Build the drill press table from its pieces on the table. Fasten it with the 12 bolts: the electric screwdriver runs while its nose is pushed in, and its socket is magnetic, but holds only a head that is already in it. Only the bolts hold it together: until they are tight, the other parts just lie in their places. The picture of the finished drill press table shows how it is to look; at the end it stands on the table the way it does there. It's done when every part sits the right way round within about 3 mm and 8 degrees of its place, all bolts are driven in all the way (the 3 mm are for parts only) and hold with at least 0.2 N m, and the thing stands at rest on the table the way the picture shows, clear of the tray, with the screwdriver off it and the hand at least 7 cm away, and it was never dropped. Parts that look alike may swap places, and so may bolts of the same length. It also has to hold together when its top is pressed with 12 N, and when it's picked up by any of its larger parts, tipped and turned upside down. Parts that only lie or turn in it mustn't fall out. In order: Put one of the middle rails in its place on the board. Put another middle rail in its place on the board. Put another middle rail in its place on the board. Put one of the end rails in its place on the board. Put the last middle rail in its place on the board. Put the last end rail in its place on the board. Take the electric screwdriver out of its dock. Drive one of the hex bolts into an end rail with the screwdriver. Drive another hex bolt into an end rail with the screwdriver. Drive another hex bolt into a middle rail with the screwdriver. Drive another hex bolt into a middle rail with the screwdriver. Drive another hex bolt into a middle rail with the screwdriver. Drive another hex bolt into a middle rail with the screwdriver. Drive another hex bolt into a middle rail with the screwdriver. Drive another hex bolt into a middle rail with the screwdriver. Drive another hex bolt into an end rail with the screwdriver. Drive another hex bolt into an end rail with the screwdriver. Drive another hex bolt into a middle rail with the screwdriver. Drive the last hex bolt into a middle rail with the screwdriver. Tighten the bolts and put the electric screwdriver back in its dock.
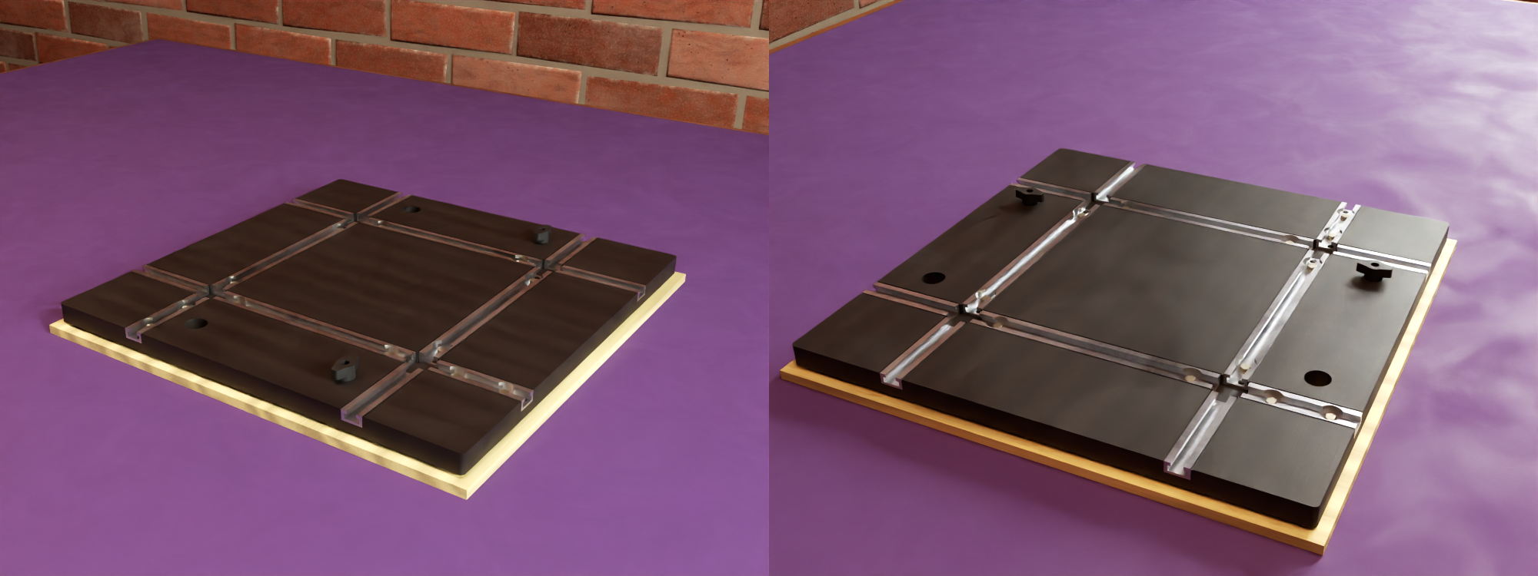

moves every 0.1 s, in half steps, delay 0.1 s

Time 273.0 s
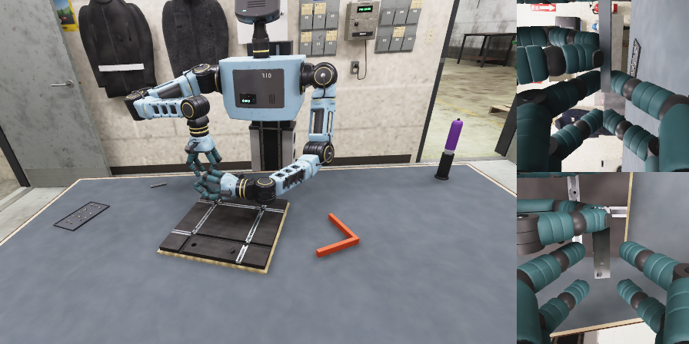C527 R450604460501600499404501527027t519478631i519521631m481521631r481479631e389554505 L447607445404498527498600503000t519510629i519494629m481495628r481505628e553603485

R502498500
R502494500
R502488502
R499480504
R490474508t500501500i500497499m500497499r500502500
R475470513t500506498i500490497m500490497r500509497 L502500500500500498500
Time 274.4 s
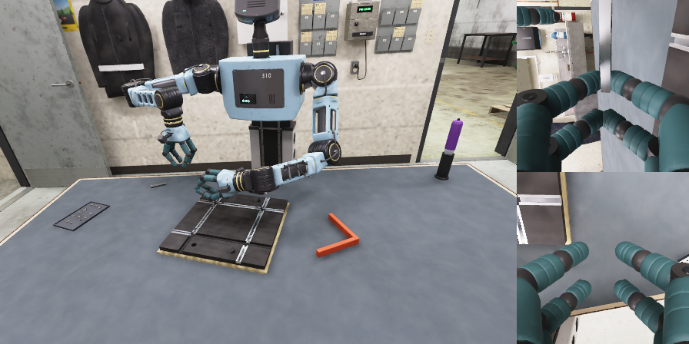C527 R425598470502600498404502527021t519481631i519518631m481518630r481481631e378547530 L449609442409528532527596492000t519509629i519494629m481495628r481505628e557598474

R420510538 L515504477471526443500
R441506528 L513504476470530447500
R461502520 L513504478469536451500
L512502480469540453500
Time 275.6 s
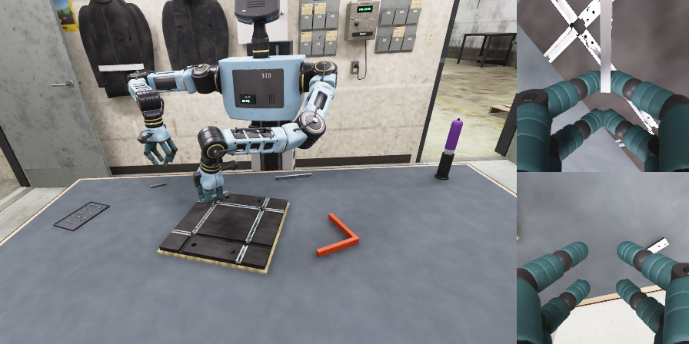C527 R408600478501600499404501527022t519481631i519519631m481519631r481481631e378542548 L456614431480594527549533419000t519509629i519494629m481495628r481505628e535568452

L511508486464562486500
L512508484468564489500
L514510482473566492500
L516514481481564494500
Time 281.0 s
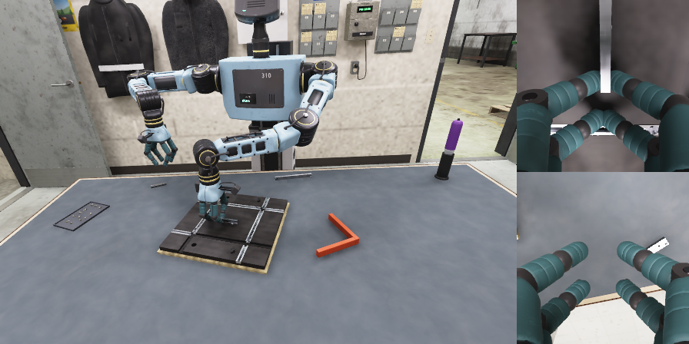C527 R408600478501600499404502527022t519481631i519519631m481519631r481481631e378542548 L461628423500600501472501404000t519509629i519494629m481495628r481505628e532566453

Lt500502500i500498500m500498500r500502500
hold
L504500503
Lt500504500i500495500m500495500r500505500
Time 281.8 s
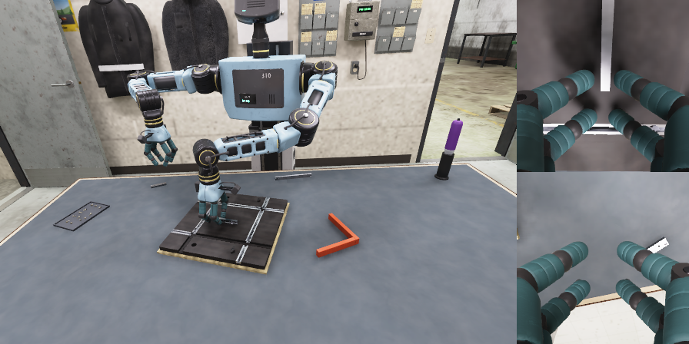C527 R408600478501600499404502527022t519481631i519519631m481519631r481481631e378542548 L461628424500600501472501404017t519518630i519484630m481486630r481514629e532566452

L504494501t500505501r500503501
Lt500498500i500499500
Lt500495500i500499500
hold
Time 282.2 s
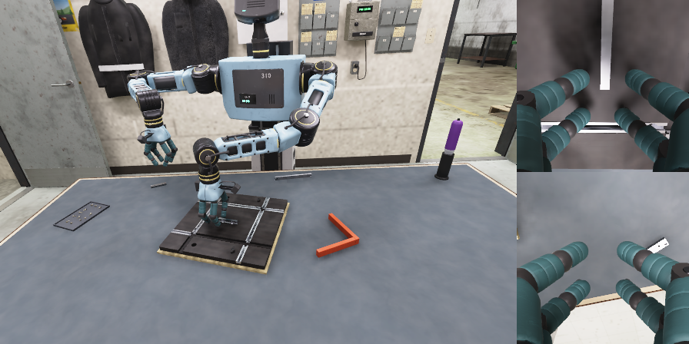C527 R408600478501600499404502527022t519481631i519519631m481519631r481481631e378542548 L462627423500600501472501404027t519525631i519481631m481481631r481519631e532566452

hold
Lt500499500
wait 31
L506498501
L511494498
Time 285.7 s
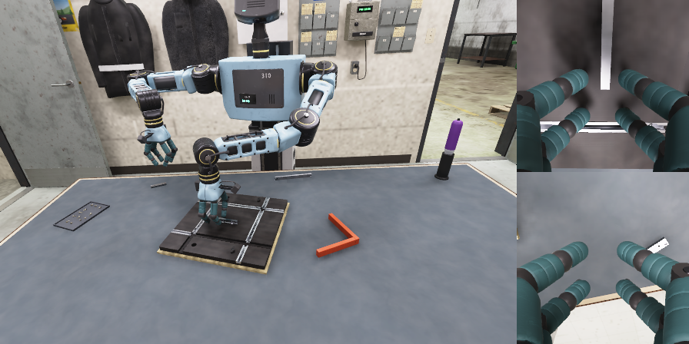C527 R408600478501600499404502527022t519481631i519519631m481519631r481481631e378542548 L462627424500600501472501404023t519520631i519481631m481481631r481519631e532566452

L522490494498502500500
L531488490
L539486488
L543486489500502500500
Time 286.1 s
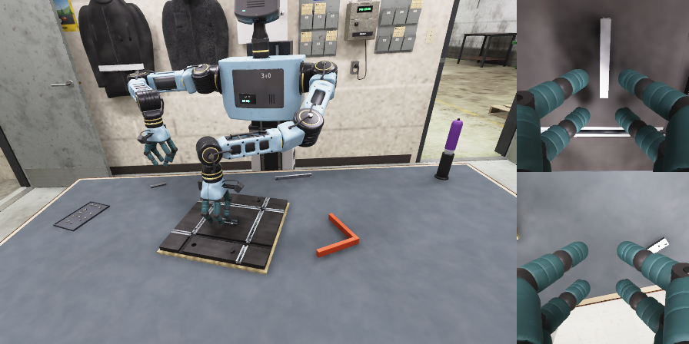C527 R408600478501600499404502527022t519481631i519519631m481519631r481481631e378542548 L465625422500600500471500404023t519520631i519481631m481481631r481519631e535566451

L541490490
L532500492
L523508497
L512510501
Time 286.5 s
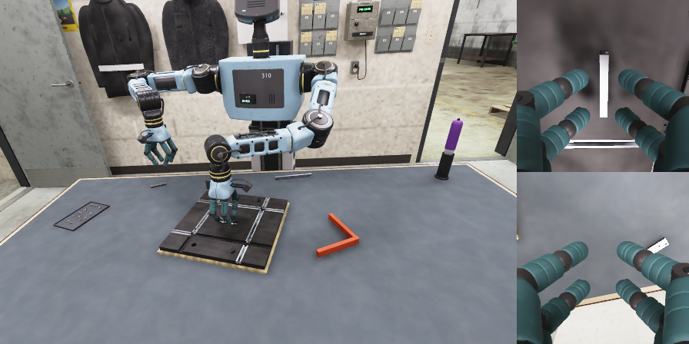C527 R408600478501600499404502527022t519481631i519519631m481519631r481481631e378542548 L471624420500600500471500404023t519520631i519481631m481481631r481519631e541567449

L507506504
L506502509
L506500511
L505498513
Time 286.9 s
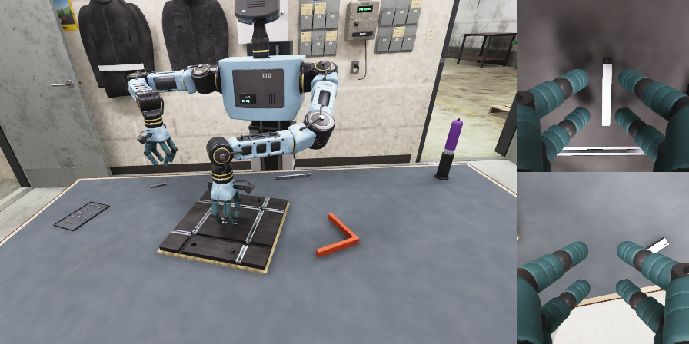C527 R408600478501600499404502527022t519481631i519519631m481519631r481481631e378542548 L472626421500600500471501404023t519520631i519481631m481481631r481519631e543568449

L505498513
L507498516
L508498512
L505496507
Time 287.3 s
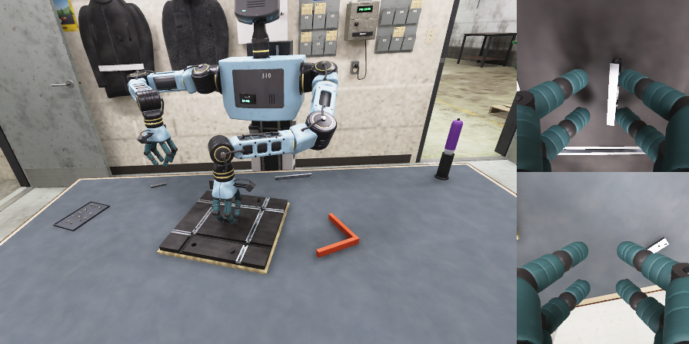C527 R408600478501600499404502527022t519481631i519519631m481519631r481481631e378542548 L472626423500600500471500404023t519520631i519481631m481481631r481519631e544568449

L502494500
L500494498
L501494496
hold
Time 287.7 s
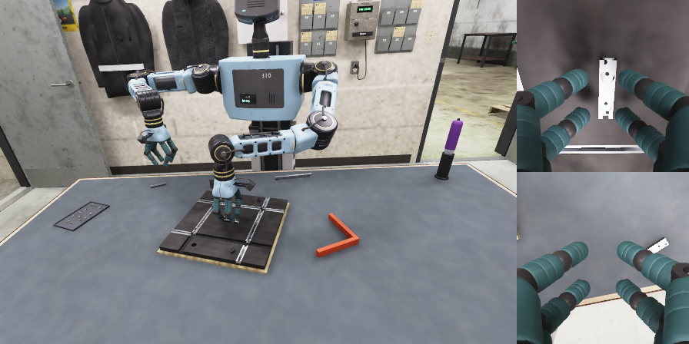C527 R408600478501600499404502527022t519481631i519519631m481519631r481481631e378542548 L473625423500600500471501404023t519520631i519481631m481481631r481519631e544568449

hold
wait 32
L502502500500504500500
L502504500
L500506500500504500500
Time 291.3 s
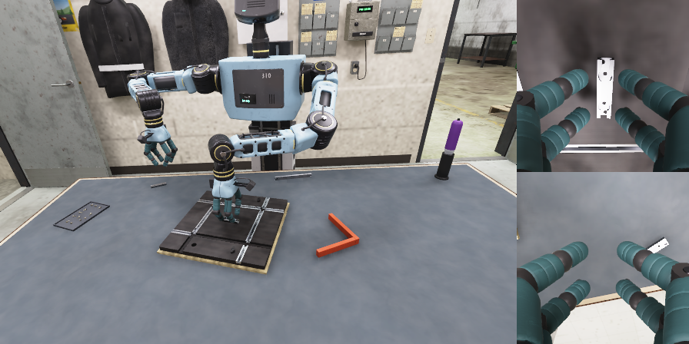C527 R408600478501600499404502527022t519481631i519519631m481519631r481481631e378542548 L473625423500600501470501405023t519520631i519481631m481481631r481519631e544568449

L502508502
L502508500
L502508500
L502508500
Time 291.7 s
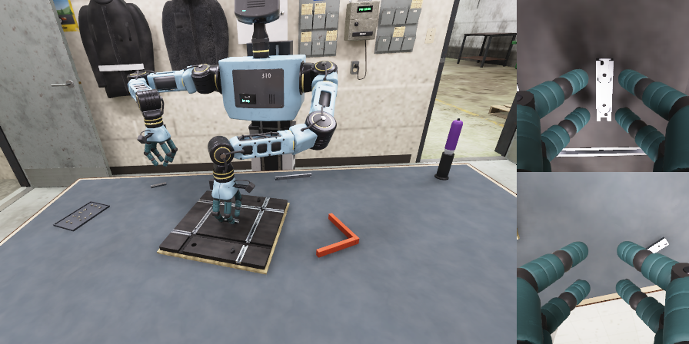C527 R408600478501600499404502527022t519481631i519519631m481519631r481481631e378542548 L472626423501600501468501405023t519520631i519481631m481481631r481519631e544568449

L502508500
L502506500
L502506500
L502498502
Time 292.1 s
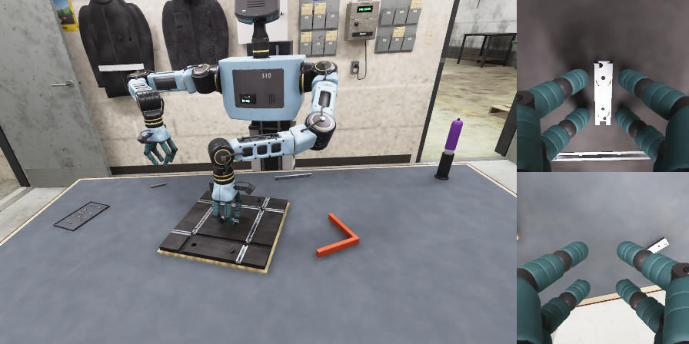C527 R408600478501600499404502527022t519481631i519519631m481519631r481481631e378542548 L472627422501600501468501405023t519520631i519481631m481481631r481519631e543569449

Lr500501500
hold
hold
hold
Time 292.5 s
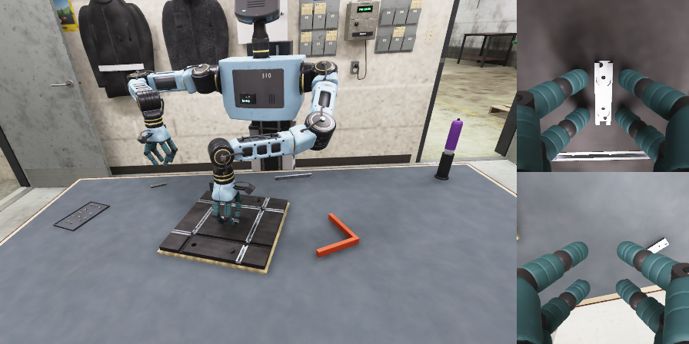C527 R408600478501600499404502527022t519481631i519519631m481519631r481481631e378542548 L472627423501600501469501405023t519520631i519481631m481481631r481519631e543569449

hold
Lt500495500i500505500m500504500r500496500
hold
Lt500495500r500496500
Lt500498499i500503499r500497499
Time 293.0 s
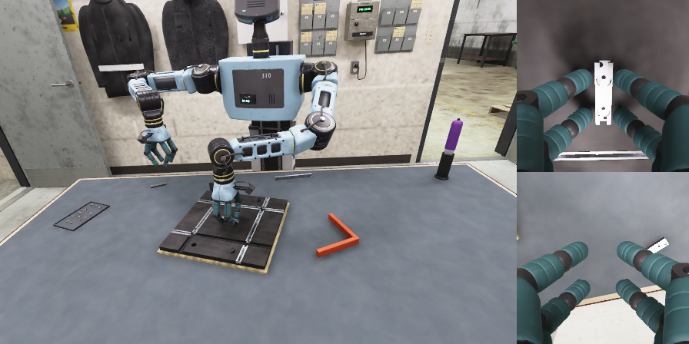C527 R408600478501600499404502527022t519481631i519519631m481519631r481481631e378542548 L472627423501600501469501405015t519515631i519484631m481484631r481517631e543569449

Lt500494498i500509497m500509497r500491497
Lt500492497i500512496m500512496r500488496
Li500511496m500511496r500489496
Lt500497499i500505498m500503499r500497499
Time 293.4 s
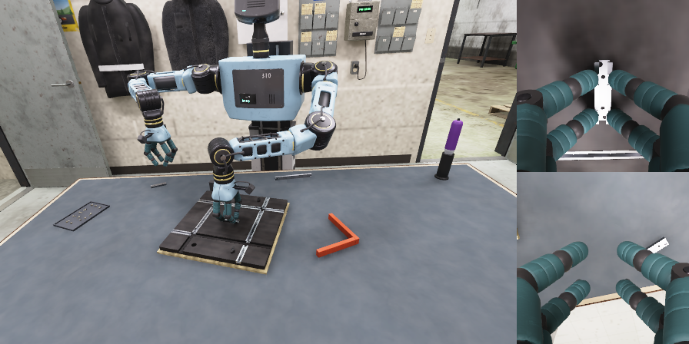C527 R408600478501600499404502527022t519481631i519519631m481519631r481481631e378542548 L472627423500600501468501405003t519510629i519491629m481490629r481509629e543569449

Lt500498500i500502499m500502500r500498500
Li500504499m500503499r500497499
Lt500498500i500505499m500504499r500496499
Lt500497499i500507498m500506498r500495498
Lt500496498i500508496m500507497r500493497
Lt500496498i500509495m500508496r500492496
Lt500495498i500510495m500509496r500491496
Lt500494497i500511494m500510495r500489495
Lt500493497i500512494m500511494r500488494
Li500513493m500513494r500487494
Lt500492496i500515492m500514493r500486493
Lt500491496
Lr500485492
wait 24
L502502500
L502496500
L504488499
L504476499
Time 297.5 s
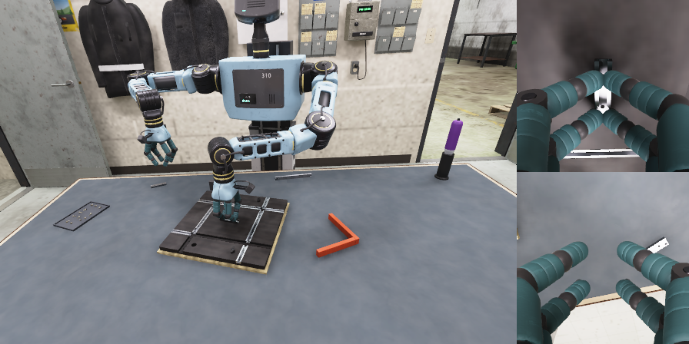C527 R408600478501600499404502527022t519481631i519519631m481519631r481481631e378542548 L472627423501600501468501405000t519507629i519493629m481493628r481507628e543569449

L509466494
L515460487502500500500
L526460473504500499500
L538464455506498499500
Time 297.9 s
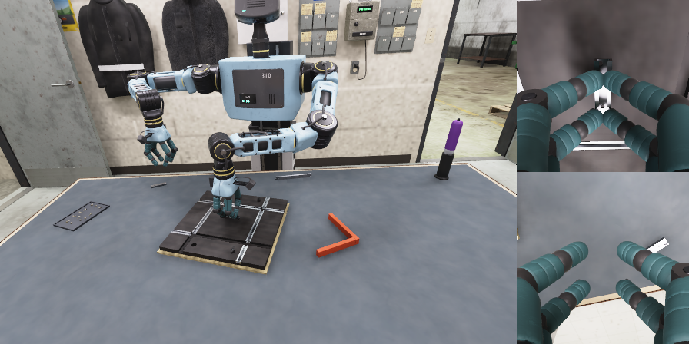C527 R408600478501600499404502527022t519481631i519519631m481519631r481481631e378542548 L473622421500600501469501405000t519507629i519493629m481493628r481507628e544567448

L552472437509498498500
L565482422509496496500
L573492413509496496500
L578502412511496496500
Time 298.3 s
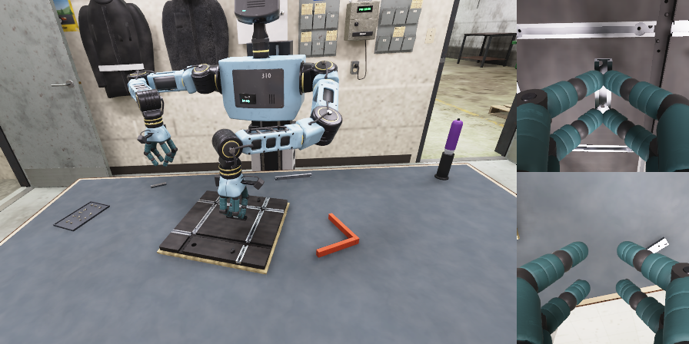C527 R408600478501600499404502527022t519481631i519519631m481519631r481481631e378542548 L480617412502600505470506405000t519507629i519493629m481493628r481507628e547563446

L572510419509496496500
L561520431509498498500
L548526449505498497500
L534532466
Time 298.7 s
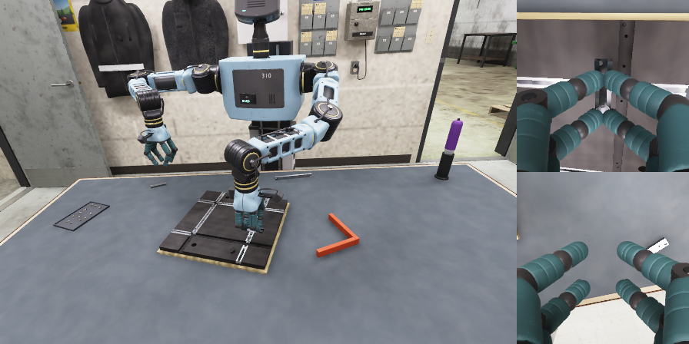C527 R408600478501600499404501527022t519481631i519519631m481519631r481481631e378542548 L492618398503599512472513405000t519507629i519493629m481493628r481507628e545560445

L520530482
L510526492
L504518499
L502510500500500500500
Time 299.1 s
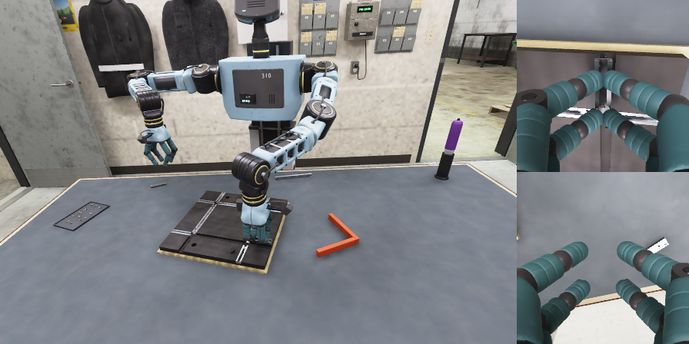C527 R408600478501600499404502527022t519481631i519519631m481519631r481481631e378542548 L496624394504599513473514405000t519507629i519493629m481493628r481507628e541559446

hold
hold
hold
hold
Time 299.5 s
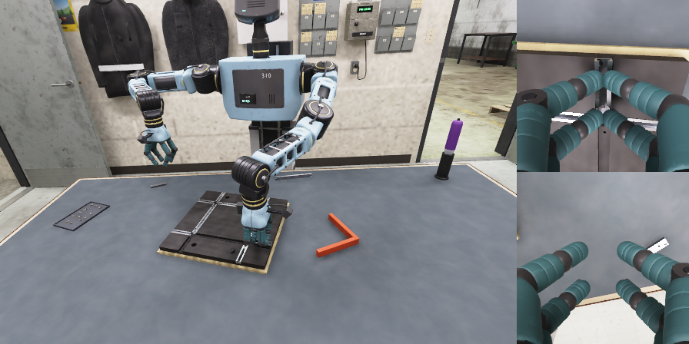C527 R408600478501600499404502527022t519481631i519519631m481519631r481481631e378542548 L496625393504599514473514405000t519507629i519493629m481493628r481507628e540559447

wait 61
L503500505
L503502507498500500500
L503504507
L503506505
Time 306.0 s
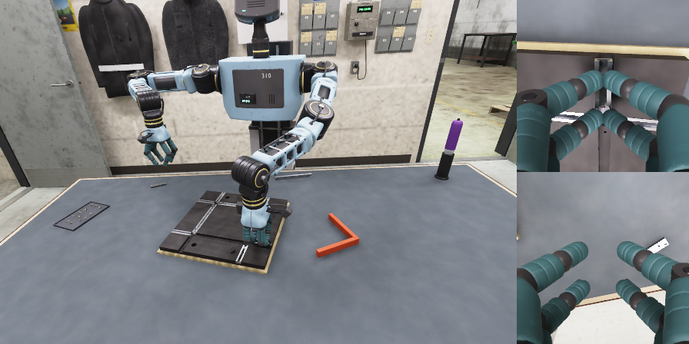C527 R408600478501600499404502527022t519481631i519519631m481519631r481481631e378542548 L496625394505599513472514405000t519507629i519493629m481493628r481507628e540559446

L504506503
L502506502
L502504502
L502502500
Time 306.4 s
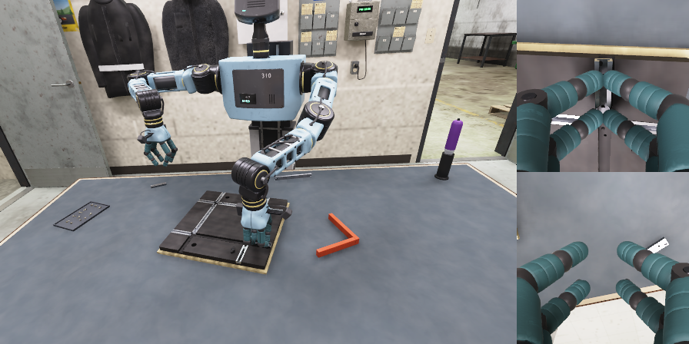C527 R408600478501600499404502527022t519481631i519519631m481519631r481481631e378542548 L496627394505599513473514405000t519507629i519493629m481493628r481507628e540560447

L502500500
L502498498
L502500500493500503500
L504500503485500505500
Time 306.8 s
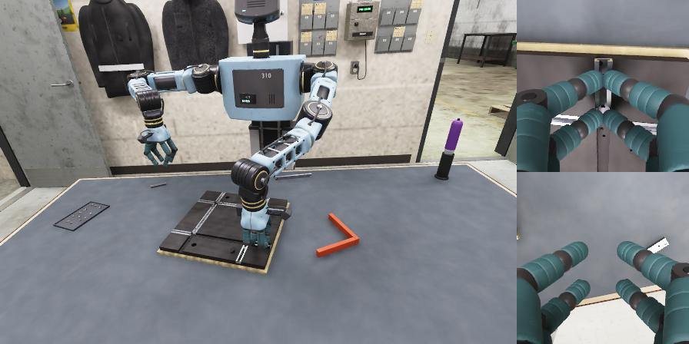C527 R408600478501600499404502527022t519481631i519519631m481519631r481481631e378542548 L496627393505599513473513405000t519507629i519493629m481493628r481507628e539560447

L505502505478500506500
L505502507478500508500
L505502507484500507500m500515492
L503504505
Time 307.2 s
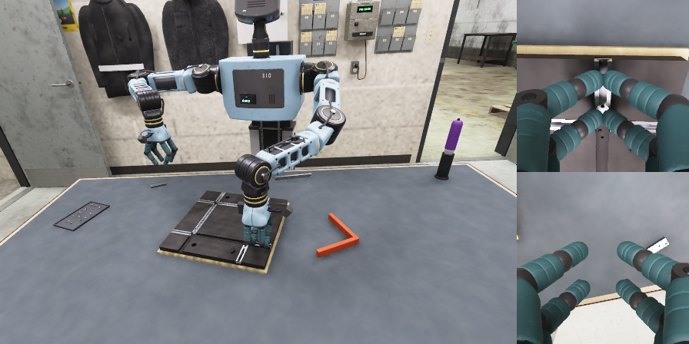C527 R408600478501600499404502527022t519481631i519519631m481519631r481481631e378542548 L496627393502600501472502404000t519507629i519493629m481493629r481507628e548563446

L503504505
L504504503
hold
L504502503
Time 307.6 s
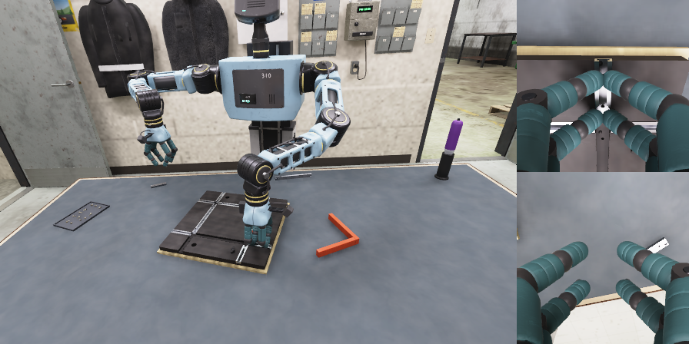C527 R408600478501600499404502527022t519481631i519519631m481519631r481481631e378542548 L496628394500600499472499404000t519507629i519493629m481493628r481507628e552565446

hold
hold
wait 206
Lt500492496i500514492m500513493r500486493
Lt500498499i500507497m500506497r500494497
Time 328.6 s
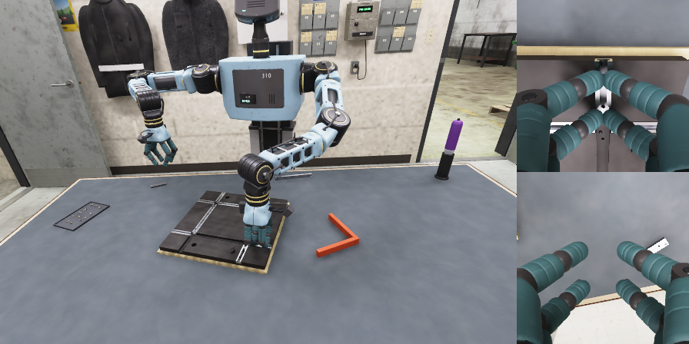C527 R408600478501600499404502527022t519481631i519519631m481519631r481481631e378542548 L496628394500600499472499404000t519507629i519493629m481493628r481507629e552565446

Lt500507501i500494501m500494501r500505501
Lt500512502i500487502m500487502r500512502
Lt500512502m500487503r500513503
Lt500511503i500488503m500488503r500513503
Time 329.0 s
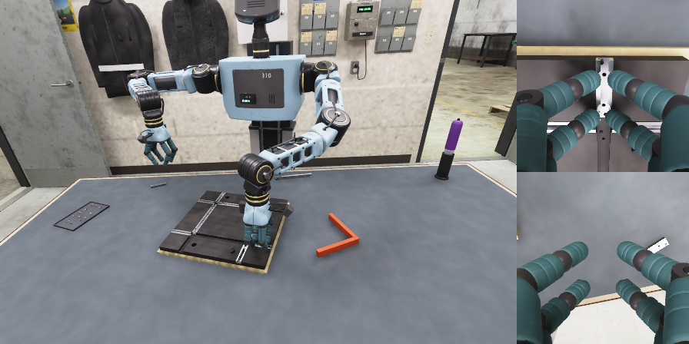C527 R408600479501600499404502527022t519481631i519519631m481519631r481481631e378542548 L496628394500600499472499404009t519514630i519488629m481488629r481513629e552565446

Lt500507502i500490502m500491502r500510502
Lt500505501i500492502m500492502
Lr500506501
L502504500m500494502
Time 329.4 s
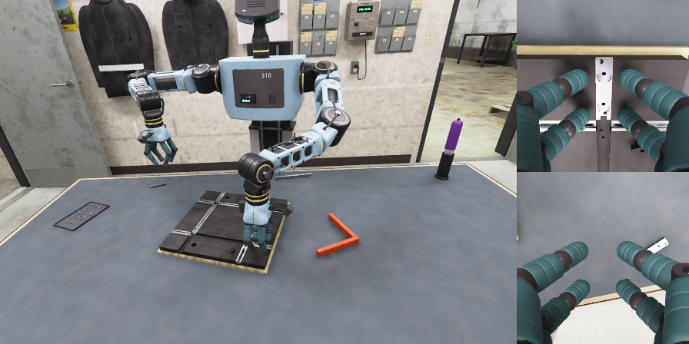C527 R408600479501600499404502527022t519481631i519519631m481519631r481481631e378542548 L496627394500600499472499404024t519521631i519480631m481481630r481521631e552565446

L502500500t500499500i500499501m500499501r500499500
L502492500t500494498i500507498m500506498r500491497
L502482502t500489496i500514495m500513495r500484495
L502468502t500499500i500499500m500499500r500499500
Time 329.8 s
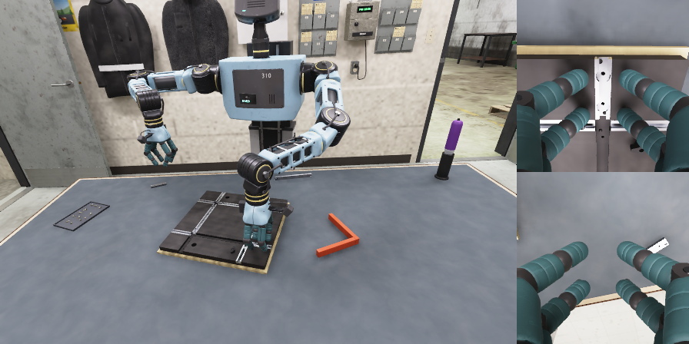C527 R408600478501600499404502527022t519481631i519519631m481519631r481481631e378542548 L496627394500600500472500404019t519519630i519483630m481483630r481518630e552565446

L501456504i500495502m500495502
L501454504
L504456503
L504464503
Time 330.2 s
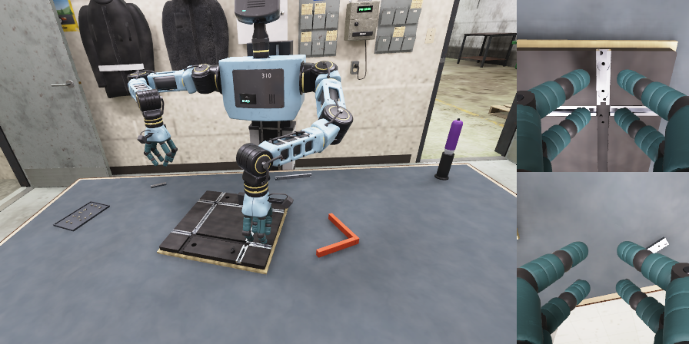C527 R408600478501600499404502527022t519481631i519519631m481519631r481481631e378542548 L496620394500600499472499404021t519519631i519481631m481481631r481519631e553563445

L504472501
hold
hold
hold
